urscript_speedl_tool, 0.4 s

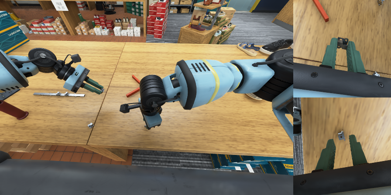R 3 418 179, -6 100 0, -36 -2 93, 27. L -225 358 319, 71 71 -3, -4 0 -100, 19. Base. Camera 1235, 0 80 61, 100 0 0

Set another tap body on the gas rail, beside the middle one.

speedl(in_tool([-0.002, -0.005, 0.031, 0.04, -0.11, -0.03]), a=5) # right
rq_move(194) # right
speedl(in_tool([-0.194, -0.052, -0.116, 0.00, -0.74, 0.00]), a=5) # left
rq_move(255) # left
set_base([0.000, 0.000, 0.000])
